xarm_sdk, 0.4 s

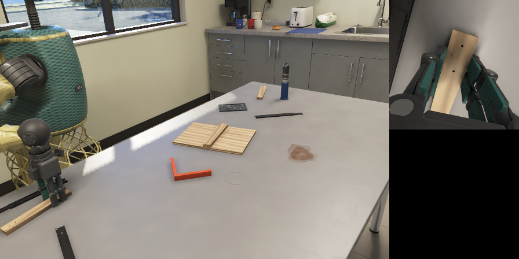R 433 -595 779, 1 0 -100, 94 -35 1, 32. Base. Camera 1097 -1289 1374, -23 88 -42, 97 22 -6
arm.set_servo_cartesian([432.9, -595.3, 779.2, 179.7, 0.0, 69.4])
arm.set_gripper_position(246)
base.move(0.0, 0.0, 0.0)

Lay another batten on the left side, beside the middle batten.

arm.set_servo_cartesian([439.5, -585.9, 795.9, 179.7, -0.1, 63.9])
arm.set_gripper_position(172)
